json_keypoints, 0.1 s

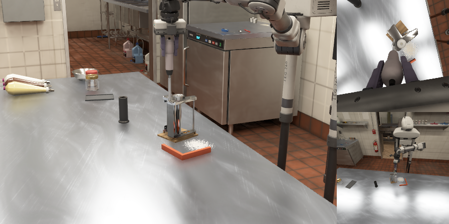R 679 -128 349, -2 -10 -100, -98 18 0, 35. Base. Camera 1286 1444 648, -34 -89 -30, -93 36 -1
{"arm": {"points": [681.6, -116.6, 468.1, 706.1, -133.2, 348.6, 652.2, -123.4, 348.8]}, "base": [0.0, 0.0, 0.000]}

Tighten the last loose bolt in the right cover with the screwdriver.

{"arm": {"points": [682.2, -117.1, 467.1, 701.5, -132.4, 347.6, 657.0, -124.2, 347.9]}, "base": [0.0, 0.1, 0.000]}
